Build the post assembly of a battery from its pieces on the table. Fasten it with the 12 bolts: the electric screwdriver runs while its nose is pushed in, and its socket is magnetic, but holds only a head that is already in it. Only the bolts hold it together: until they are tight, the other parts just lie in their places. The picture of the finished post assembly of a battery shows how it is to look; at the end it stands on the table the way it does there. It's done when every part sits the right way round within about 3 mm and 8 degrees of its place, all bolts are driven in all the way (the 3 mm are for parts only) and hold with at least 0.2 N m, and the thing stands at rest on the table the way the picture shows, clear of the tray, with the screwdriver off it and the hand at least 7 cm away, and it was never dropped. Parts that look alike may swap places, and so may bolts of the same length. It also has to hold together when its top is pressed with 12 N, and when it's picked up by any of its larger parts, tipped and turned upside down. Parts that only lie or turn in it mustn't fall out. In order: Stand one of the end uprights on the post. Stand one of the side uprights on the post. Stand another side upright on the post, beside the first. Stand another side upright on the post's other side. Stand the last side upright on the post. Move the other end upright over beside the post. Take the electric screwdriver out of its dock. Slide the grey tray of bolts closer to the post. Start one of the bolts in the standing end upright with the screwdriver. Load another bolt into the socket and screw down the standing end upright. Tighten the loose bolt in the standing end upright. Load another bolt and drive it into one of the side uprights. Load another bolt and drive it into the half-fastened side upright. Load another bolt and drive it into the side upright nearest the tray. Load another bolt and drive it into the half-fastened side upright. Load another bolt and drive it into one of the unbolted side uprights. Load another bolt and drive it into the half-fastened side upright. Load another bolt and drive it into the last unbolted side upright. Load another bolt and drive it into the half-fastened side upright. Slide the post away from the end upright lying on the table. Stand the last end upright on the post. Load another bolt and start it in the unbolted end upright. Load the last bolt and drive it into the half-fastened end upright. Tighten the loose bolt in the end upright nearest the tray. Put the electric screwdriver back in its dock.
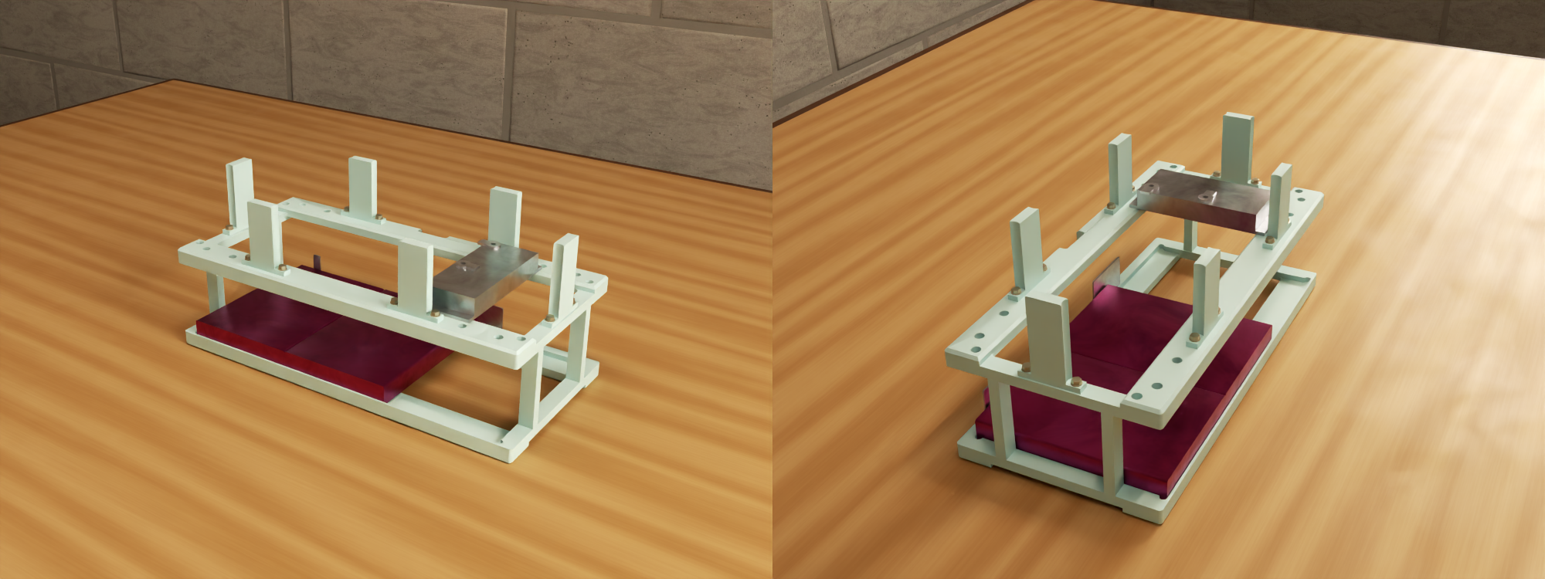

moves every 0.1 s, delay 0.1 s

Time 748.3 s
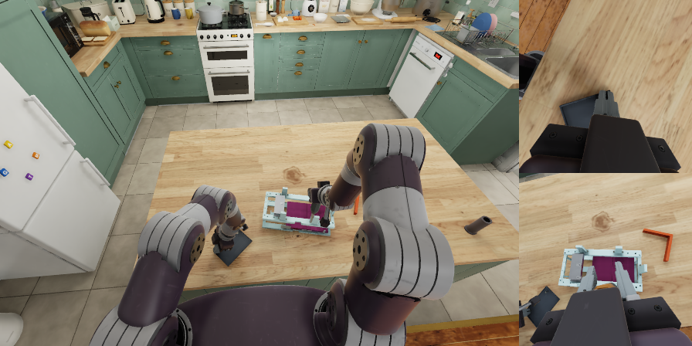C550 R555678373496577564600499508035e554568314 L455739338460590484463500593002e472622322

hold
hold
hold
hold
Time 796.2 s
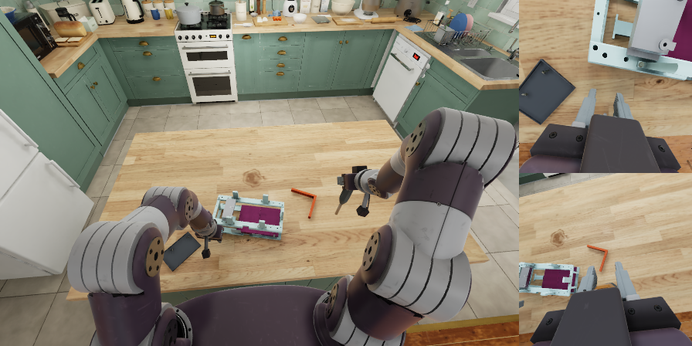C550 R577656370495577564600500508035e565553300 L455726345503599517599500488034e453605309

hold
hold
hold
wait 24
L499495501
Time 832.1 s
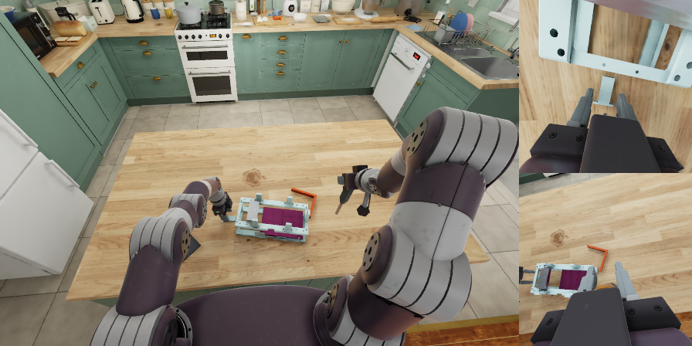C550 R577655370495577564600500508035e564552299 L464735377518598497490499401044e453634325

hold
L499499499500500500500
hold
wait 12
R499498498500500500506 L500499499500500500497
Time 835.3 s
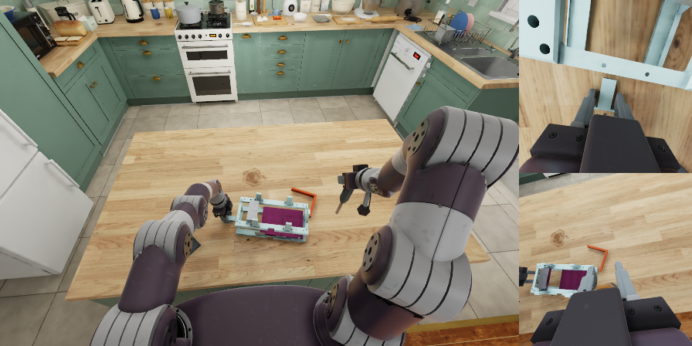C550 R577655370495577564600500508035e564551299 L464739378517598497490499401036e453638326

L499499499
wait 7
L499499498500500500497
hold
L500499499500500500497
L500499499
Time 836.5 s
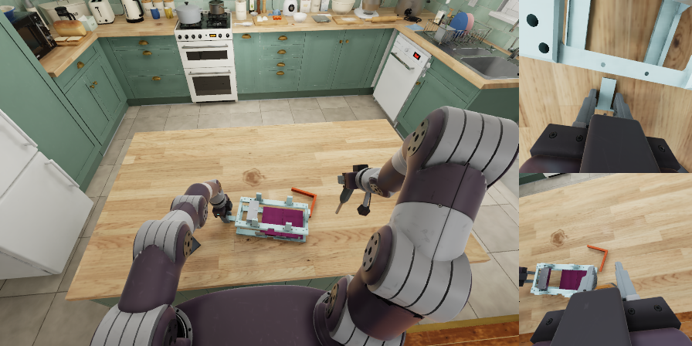C550 R577655370495577564600500508035e564551299 L464739377517598497490499401033e453637326

L500499499500500500497
hold
L499499499500500500497
hold
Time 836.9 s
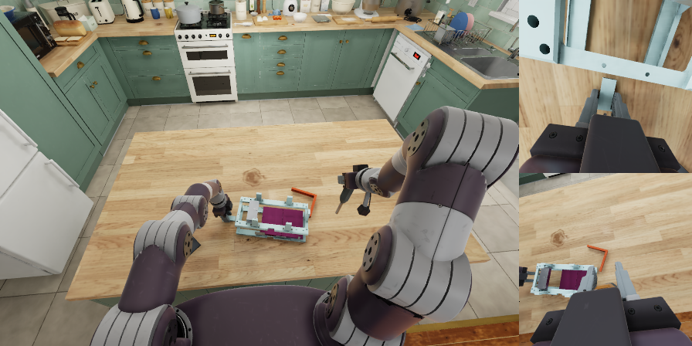C550 R577655370495577564600500508035e564551299 L464739378517598497490499401025e453638326

L499499498500500500497
hold
L500499499501500500497
hold
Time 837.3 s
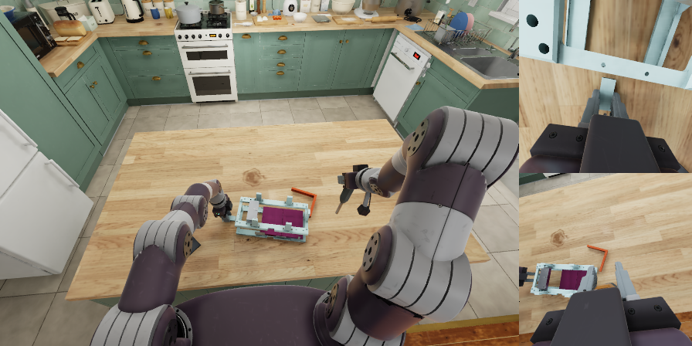C550 R577655370495577564600500508035e564551299 L464739377517598497490499401023e453638326

L499499499500500500497
L499499499500500500497
L499499498500500499497
L500499498500500499497
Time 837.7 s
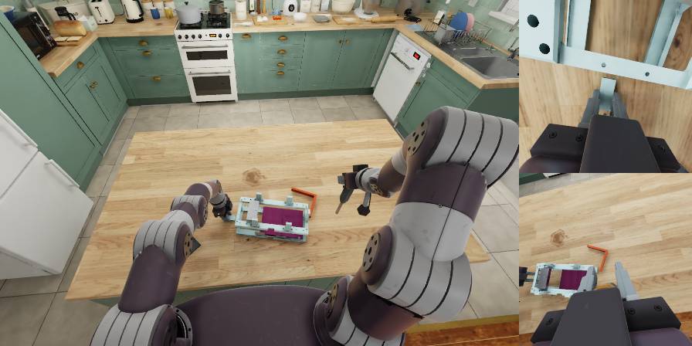C550 R577655370495577564600500508035e564551299 L464739378517599498490499401023e453637326

L500499499500500500497
L500499499500500500497
L499499499500500500497
L499499499500500500497
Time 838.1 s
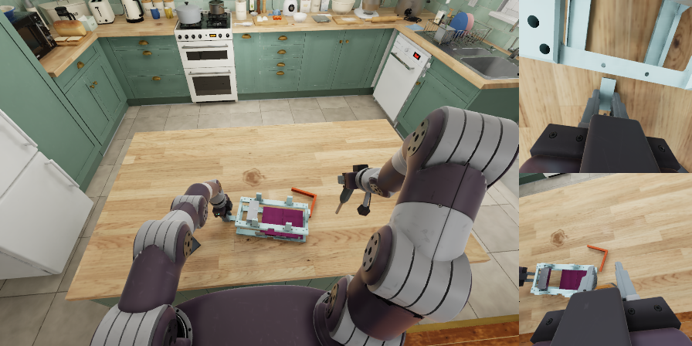C550 R577655370495577564600500508035e564551299 L464739378517598497490499401023e453637326

L499499499500500500497
L499499499500500500497
L499499499500500500497
L500499499501500500497
L500499499501500500497
L500499498500500500497
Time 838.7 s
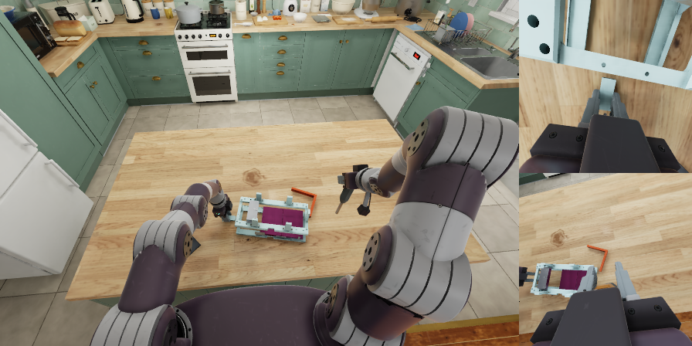C550 R577655370495577564600500508035e564551299 L464739378517598498490500401023e453637326

L499499498500500500497
L499499499500500500497
L499499499500500500497
L499499498500500500497
L500499499500500500497
L500499499500500500497
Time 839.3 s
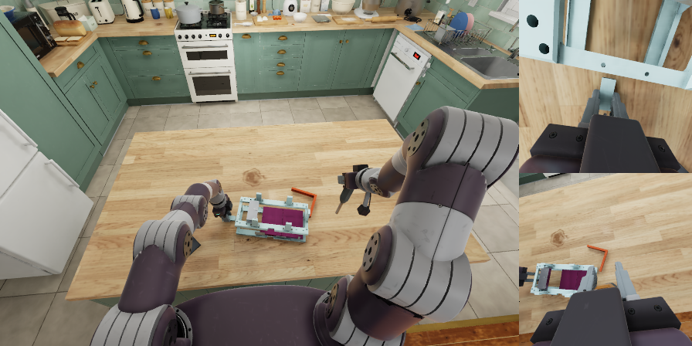C550 R577655370495577564600500508035e564551299 L464739377517598497490499401023e453637326

hold
hold
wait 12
L498495498500501500500
L496490498500502500500
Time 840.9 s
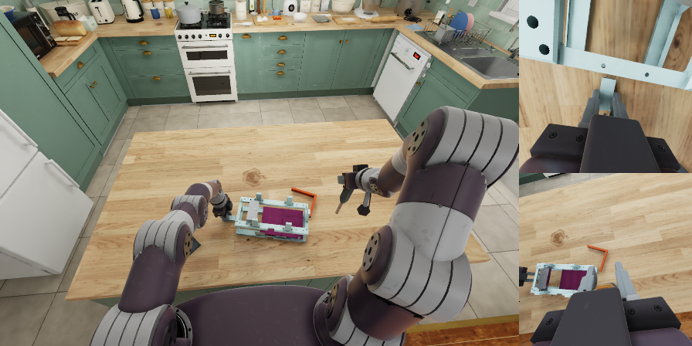C550 R577655370495577564600500508035e564551299 L464739378517599497490499401023e453637326

L485487495500510501500
L472487490500521502500
L467491481500531501500
L468497472499538501500
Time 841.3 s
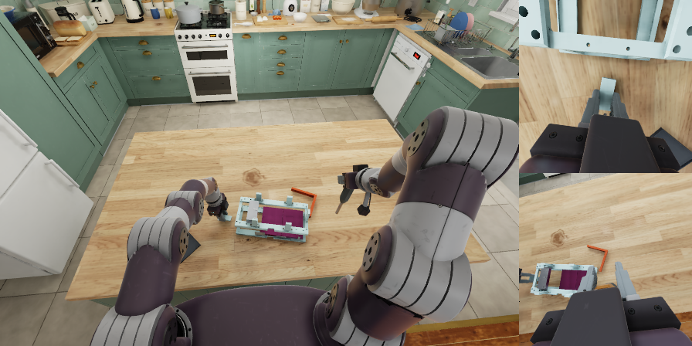C550 R576655370495577564600500508035e564551299 L457735376515599495474499404023e450632326

L478503470499540500500
L490507473499538499500
L497509481499527499500
L500510490499513499497
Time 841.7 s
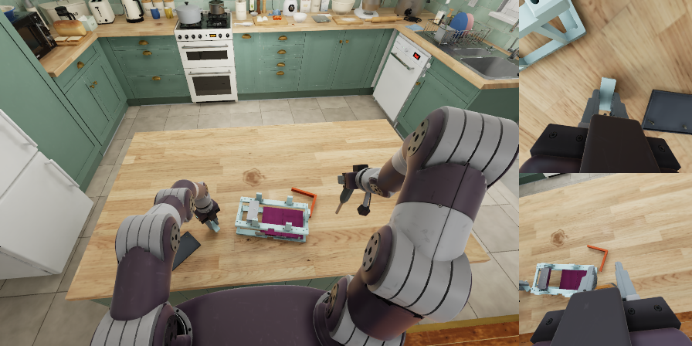C550 R577655370495577564600500508035e564551299 L449736365511599487426499433023e446628325

L500508495499504499497
L499503498500501500497
L499500499501500500497
hold
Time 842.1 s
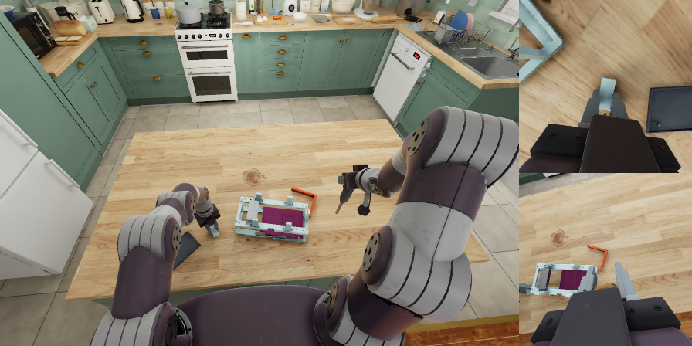C550 R577655370495577564600500508035e564551299 L448739362510598485418499442023e446631324

hold
hold
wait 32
L500499499500500500521
hold
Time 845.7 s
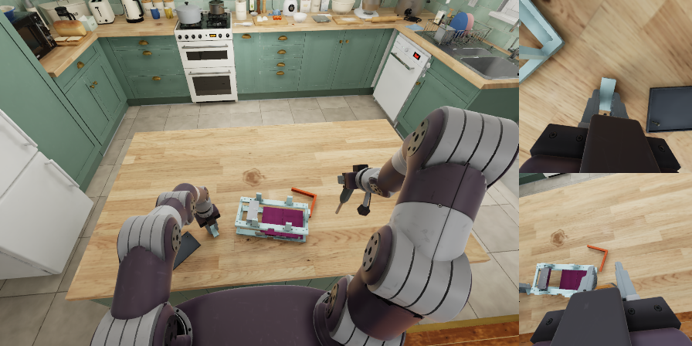C550 R577655370495577564600500508035e564551299 L448739362510598485418500442023e446630324

hold
hold
hold
L499493499500500501500
L498487497499500502500
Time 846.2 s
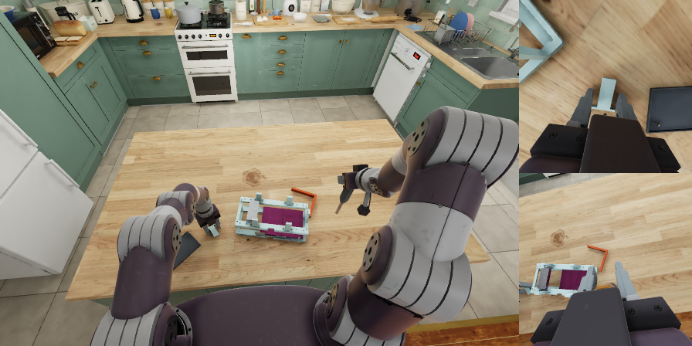C550 R577655370495577564600500508035e564551299 L449739362510598485418499442044e447630324

L496485491496499508500
L492486485492498516500
L490485482492498521500
L489485482494499524500e522488505
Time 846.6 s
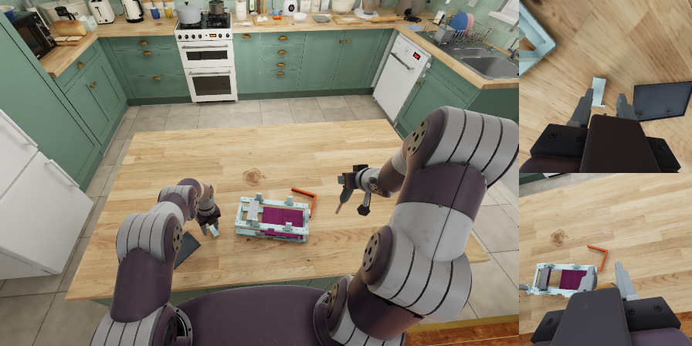C550 R577655370495577564600500508035e564551299 L446733358494597478421482441044e450625325

L488484481496501525500
L488483482498502526500e525490502
L488483482501503526500
L488482483503505525500
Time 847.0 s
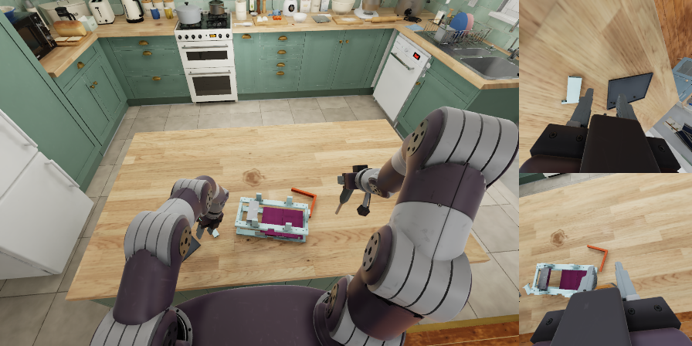C550 R577655370495577564600500508035e564552300 L441726350456586475435450443044e462619325

L488481482505508524500
L488479482506510522500
L489479481508513520500
L491481481510516516500
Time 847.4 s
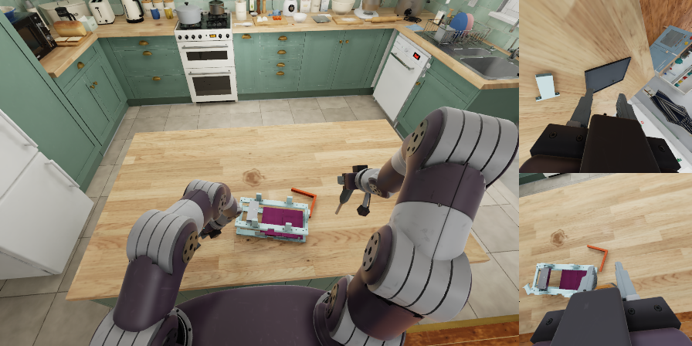C550 R576655370495577564600500508035e564552300 L436719343431571488445436446044e468616321

L500490487513518510500
L510502497514518503500
L515513511517514495500
R499498499 L516520523519510487500
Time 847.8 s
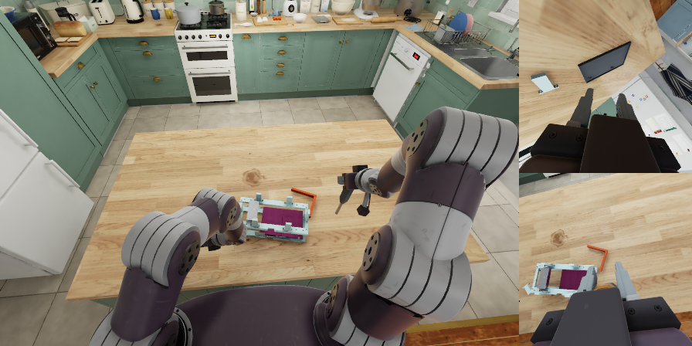C550 R576655370495577564600500508035e564552300 L438717341424562520438441449044e475614313

L516523528519507482500
L517523528517504478500
L517522526514502477500
L516519524512501477500
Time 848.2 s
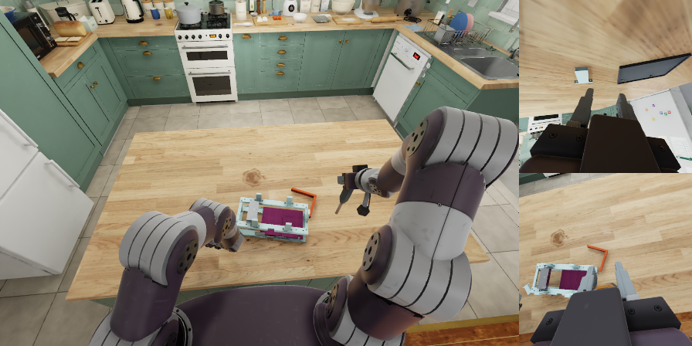C550 R577655370495577564600500508035e564552300 L446727353445571544422475442044e472619309

L512514517509501482500
L507508510505501489500
L503503505502501494500
hold
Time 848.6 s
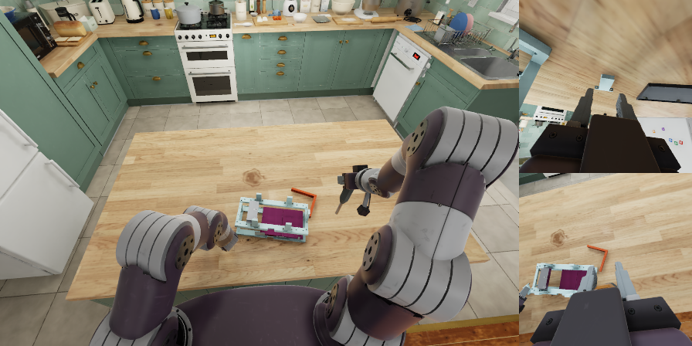C550 R577655370495577564600500508035e564552300 L450732360461576552419499442044e467623307

hold
hold
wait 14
L499500499500500500497
L500501498500500500497
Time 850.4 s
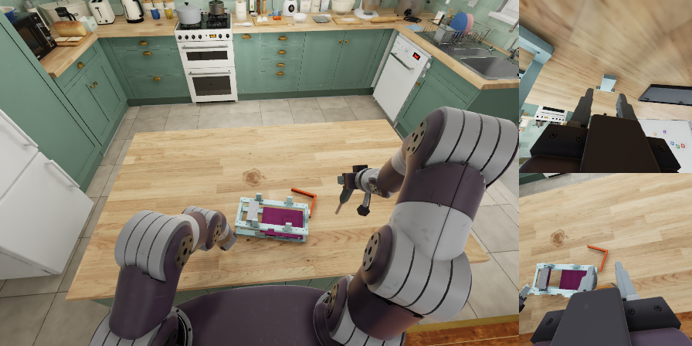C550 R577655370495577564600500508035e564552300 L450732360463576552418500442044e466623307

L500503497501500500497
L500504497
L499503497500500500500
L499503498
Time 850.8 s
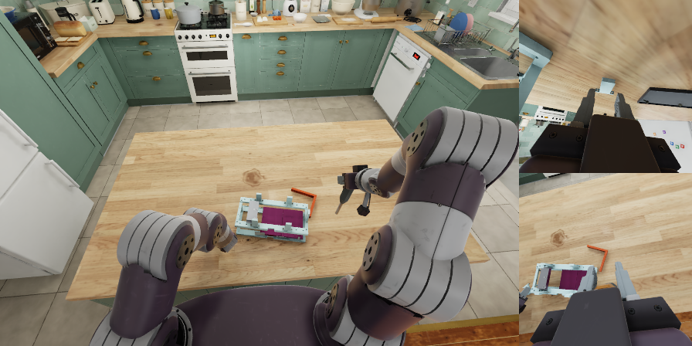C550 R577655370495577564600500508035e564552300 L450734359462576553418500442038e467624306

L499504499
L500503499
L500503499500500500503
L499503499
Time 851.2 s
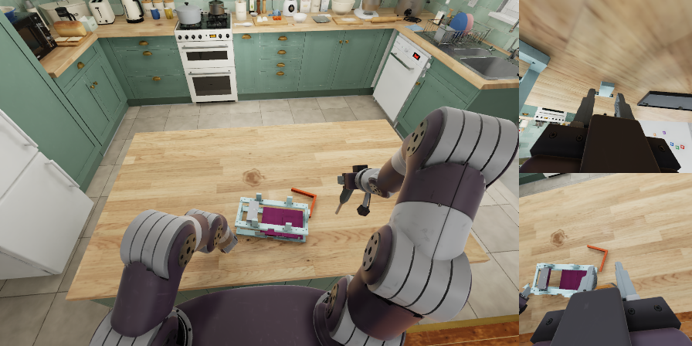C550 R577655370495577564600500508035e564552300 L450735359462576553418500442038e467626306

L499503499500500500497
L499502499
L500502499501500500496
L500501499
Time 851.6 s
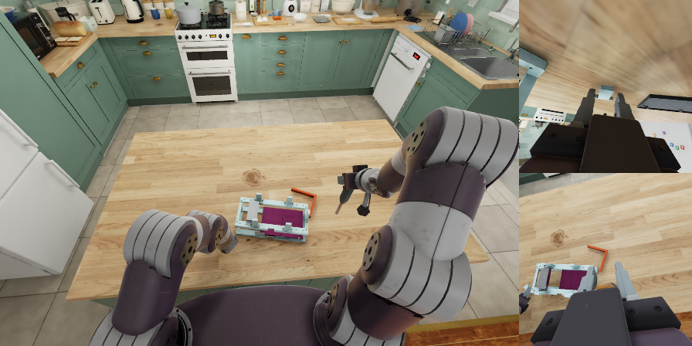C550 R577655370495577564600500508035e564552300 L450737359462576552419499442038e467628307

L499501499
hold
L499500499
L499501499
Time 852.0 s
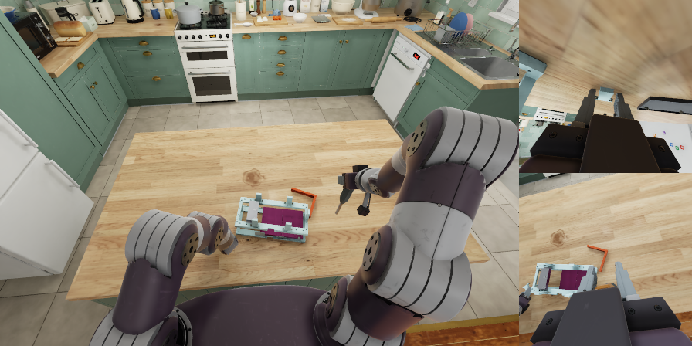C550 R577655370495577564600500508035e564552300 L450738359462576553419500442035e467629306

L500501499
L500501499
L499499499
hold
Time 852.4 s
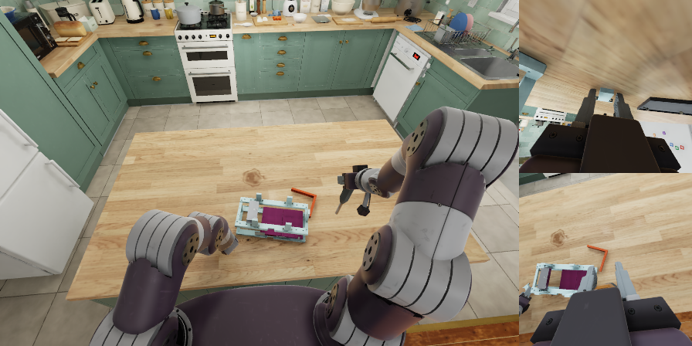C550 R577655371495577564600500508035e564552300 L450738359462576553419500442035e467629307

hold
hold
hold
hold
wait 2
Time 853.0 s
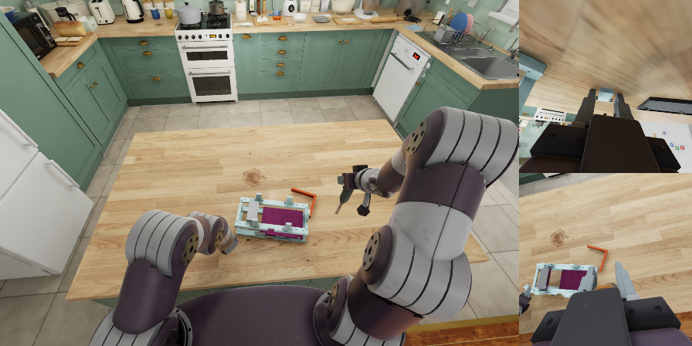C550 R577655370495577564600500508035e564552300 L450738359462576553419500442035e467629307

L500500499500500499497
hold
L499499498500500500497
hold
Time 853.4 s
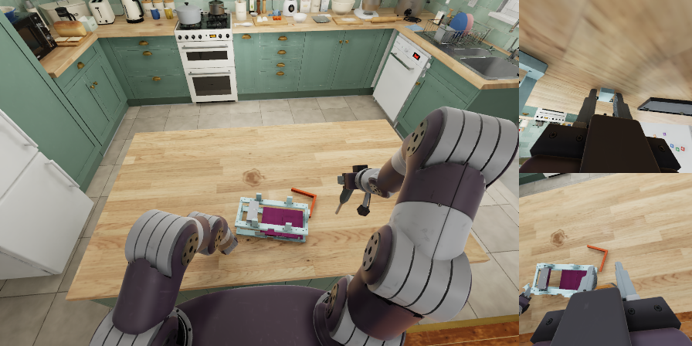C550 R577655370495577564600500508035e564552300 L451738359463576553418500442029e467629306

L499499500500500500497
hold
L499500499500500500497
hold
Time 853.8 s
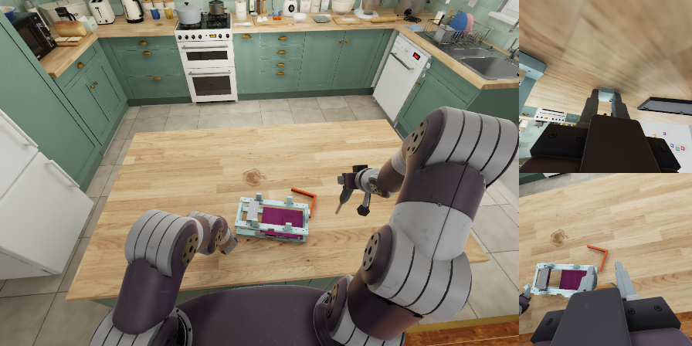C550 R577655370495577564600500508035e564552300 L450738359462576553418500442023e467629306

L499499499500500500497
hold
L500499499500500500497
L500499499500500500497
L499499499500500500497
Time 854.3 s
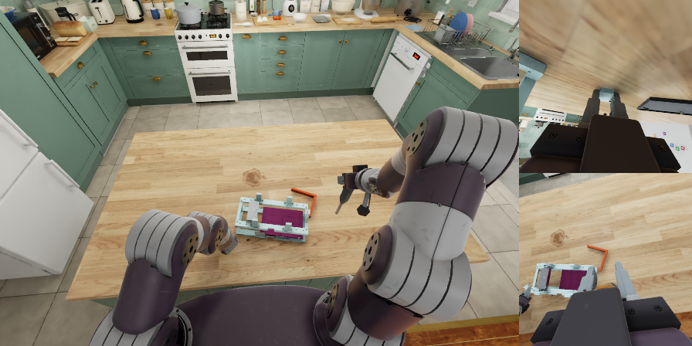C550 R577655370495577564600500508035e564552300 L450738359462576553418500442023e467629306

L499499499500500500497
L499499499500500500497
L499499499500500500497
L499500499500500500497
L500500499500500500497
L500499499500500499497
L499499499500500499497
L499499499500500500497
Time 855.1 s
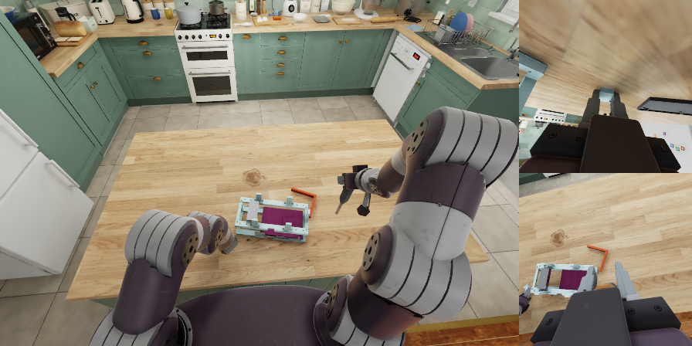C550 R577655370495577564600500508035e564552300 L451738359463576552418500442022e467629307

L499499499500500500497
L499499499501500500497
L499499499501500500497
L500500499500500500497
L500500499500500500497
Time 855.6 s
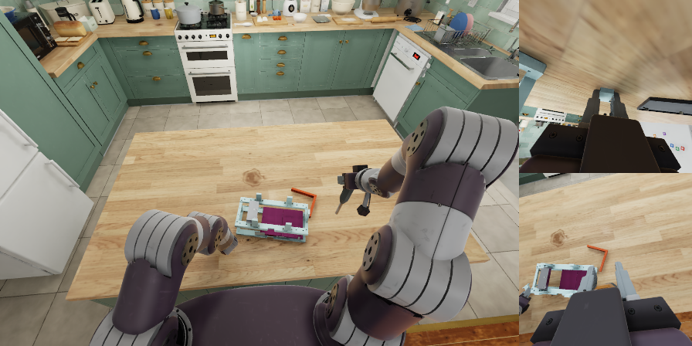C550 R577655370495577564600500508035e564552300 L450738359462576553418500442022e467629306

L499499499
L499499499500500500497
L499499499500500500497
L499499499500500500497
L499499499500500500497
L500499499500500500497
L500500499500500500497
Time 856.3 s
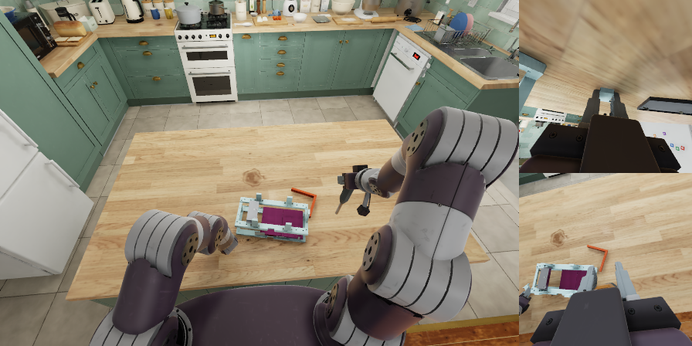C550 R577655370495577564600500508035e564552300 L450738359462576553418500442022e467629307

L499500499500500500497
L499499499500500500497
L499499499500500500497
L499499499500500500497
L499499499500500500497
L499499499501500499497
L499499500501500499497
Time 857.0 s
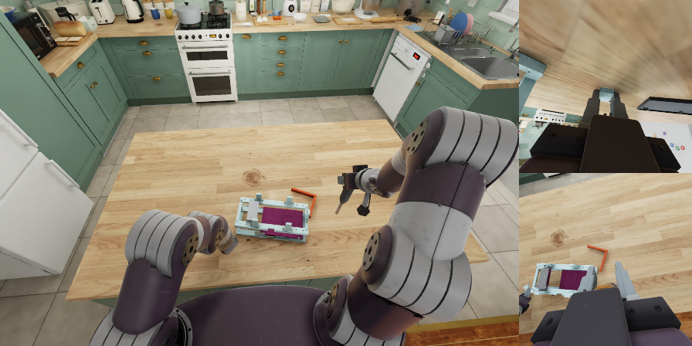C550 R577655370495577564600500508035e564552300 L450738359462576552418499442022e467629307

L499499499500500500497
L500500499500500500497
L500497499500500500497
L499491499
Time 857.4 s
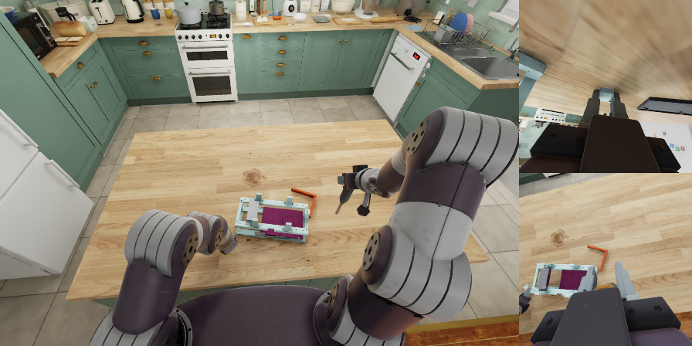C550 R577655370495577564600500508035e564552300 L450738359463576553418500442022e467629306

L500483499499498497500
L502475500497494490500
L504472500495490484500
L505475501494488479497
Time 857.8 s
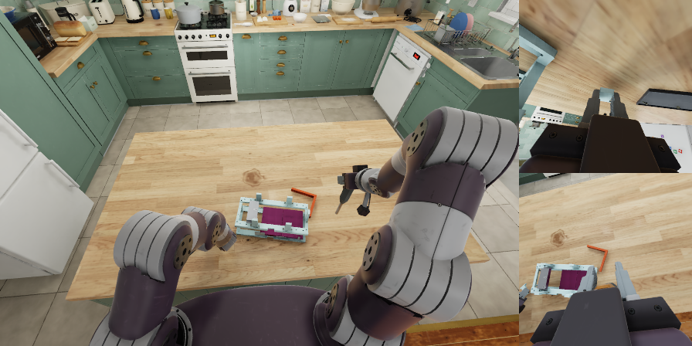C550 R577655370495577564600500508035e564552300 L451731359466580550421504439022e465621306

L506479501493486476497
L507480501492485474497
L507479502491484474497
L507478502491484474497
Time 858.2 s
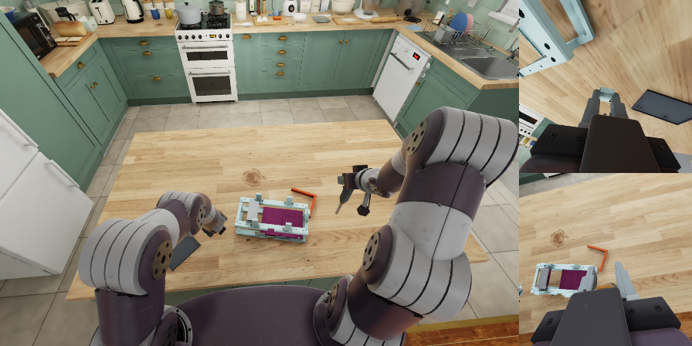C550 R577655370495577564600500508035e564552300 L454721360490593535442523422022e457603311

L508477501491485475497
L508476501491485475497
L508476502490486475497
L509476502488487475497
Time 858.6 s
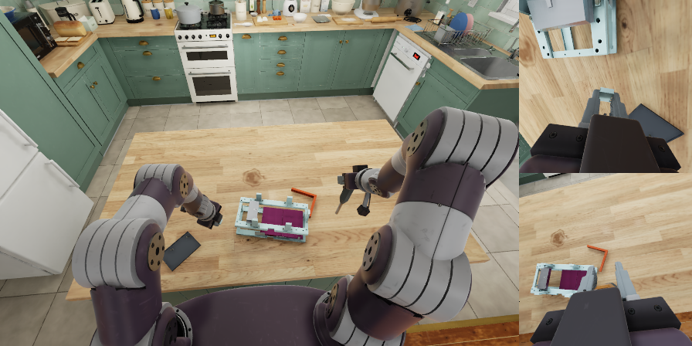C550 R577655370495577564600500508035e564552300 L457713361514596525468529410022e450594318

L511479504487489475497e479497512
L516486509487492476497
L519492514487495477497
L522495518487498477497
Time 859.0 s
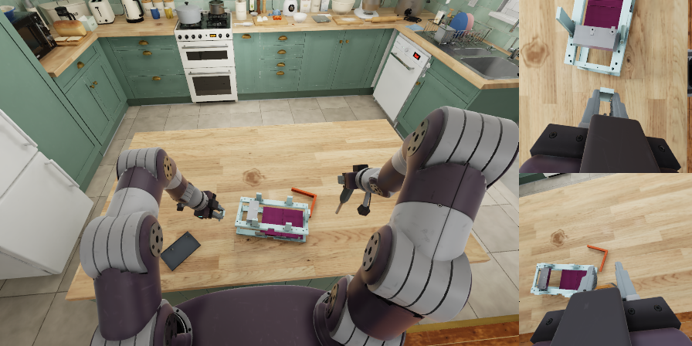C550 R577655370495577564600500508035e564551299 L463704364544589514493519402022e442591324

L523497519488501478497
L523500521490505481497
L519503518493507485497
L514504512496506489497
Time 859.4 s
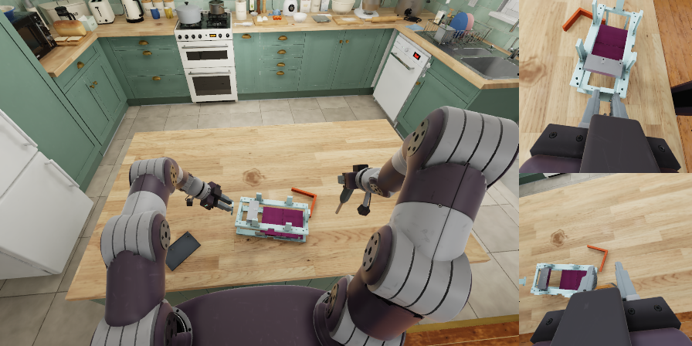C550 R577655370495577564600500508035e564551299 L473703373569572498495503400022e440607330

L508502506498504494497
L504500501500502497497
hold
L500500499
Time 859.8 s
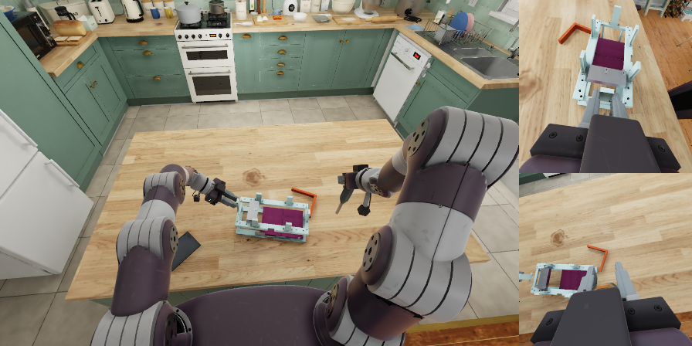C550 R577655370495577564600500508035e564551299 L477705376576565490488500401022e440620331

hold
hold
hold
hold
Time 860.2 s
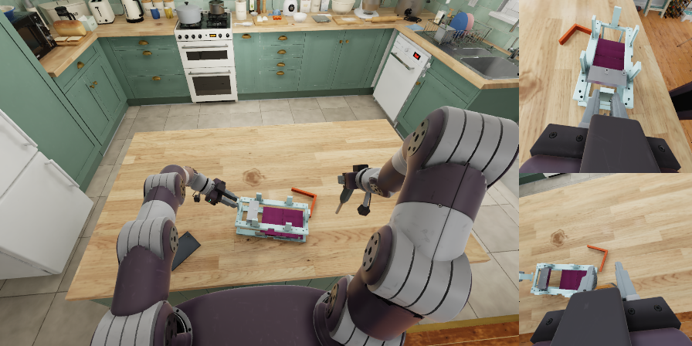C550 R577655370495577564600500508035e564551299 L477705376576565491488500401022e440620331

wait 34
L499499498
L499501497
L499503497
L499503497500499501500
L499503497
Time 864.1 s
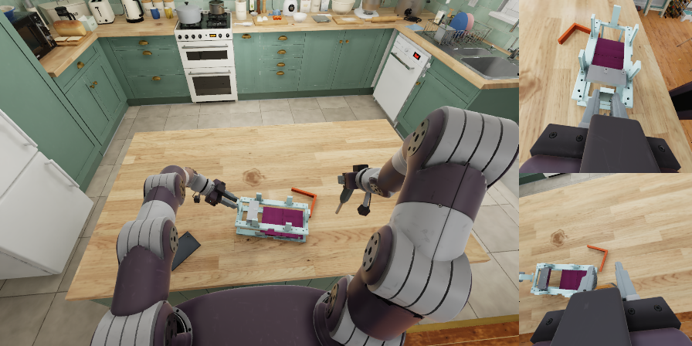C550 R577655370495577564600500508035e564551299 L477706376576565491488500401022e440621331

L500503498
L500503498
L499503499
L499503499
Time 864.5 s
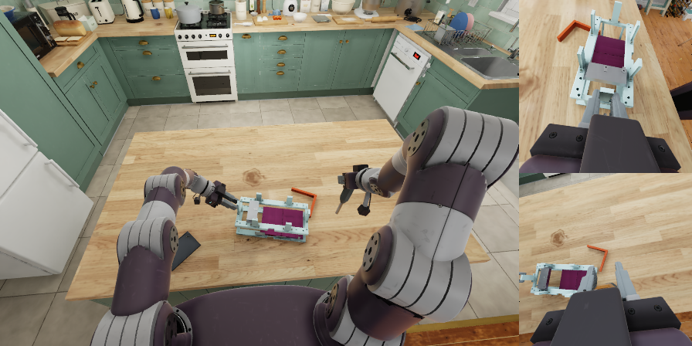C550 R577655370495577564600500508035e564551299 L477708375575565491489500401022e440621331

L499502499
hold
L500500498
L500501498
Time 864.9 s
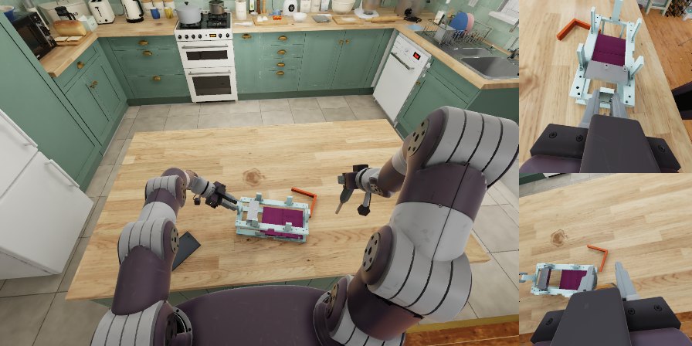C550 R577655370495577564600500508035e564551299 L477709375575565491489500401022e440623331

hold
L500500499
L500500499
hold
